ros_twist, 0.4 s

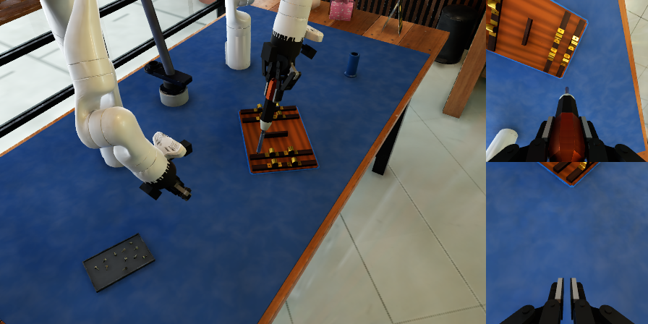R 384 -406 869, 10 42 -90, 99 -14 5, 8. L 469 -120 1040, -7 -24 -97, 91 -42 4, 30. Camera 875 -878 1617, -40 60 -70, 84 55 0

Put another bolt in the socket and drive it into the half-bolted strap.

right_twist: {linear: {x: -0.077, y: -0.205, z: -0.033}, angular: {x: -0.40, y: 0.03, z: 0.18}}
right_gripper: {position: 0.009}
left_twist: {linear: {x: 0.000, y: 0.000, z: -0.040}, angular: {x: 0.30, y: -0.29, z: -1.19}}
left_gripper: {position: 0.000}
